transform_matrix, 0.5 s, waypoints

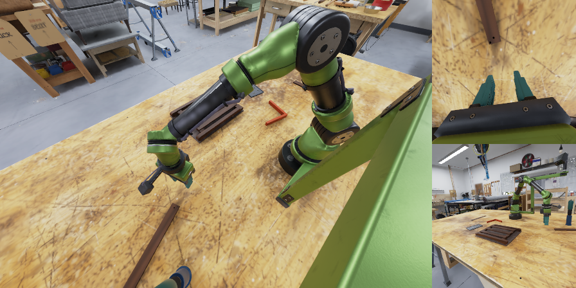R 241 408 65, 0 0 -100, 94 33 0, 42. Camera 32 450 536, 41 -40 -82, -69 -72 0
matrix: -0.331 0.944 0.000 0.241 0.944 0.331 -0.004 0.408 -0.004 -0.001 -1.000 0.065; gripper: 0.042

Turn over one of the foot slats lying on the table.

matrix: -0.376 0.927 0.001 0.212 0.927 0.376 0.005 0.468 0.004 0.002 -1.000 0.034
